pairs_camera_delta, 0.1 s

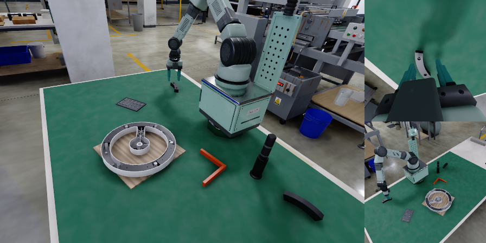R -55 -278 1283, -6 81 58, -98 6 -19, 53. Camera 616, 6 -81 -58

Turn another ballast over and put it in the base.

position x=+15 y=-14 z=+32 rotation rx=+0.6 ry=-1.9 rz=-1.1 grip=-4
